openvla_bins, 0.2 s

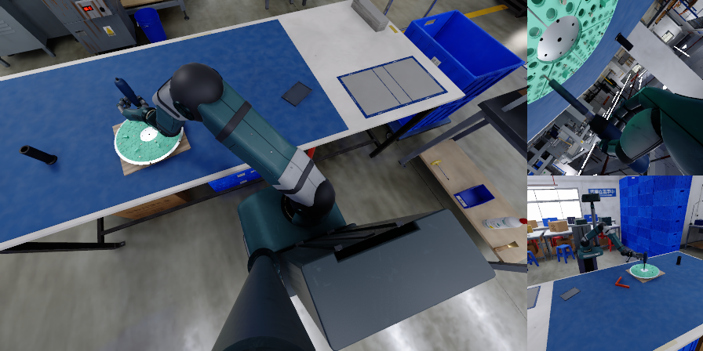R -510 -299 693, -38 -84 40, -93 35 -14, 24, tips 16 29 123, 21 68 125, 4 68 125. Base. Camera 715, 0 -36 -93

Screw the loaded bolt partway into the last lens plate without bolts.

128 128 129 132 126 128 24 128 128 128 128 128 128 128 128 128 128 128 128
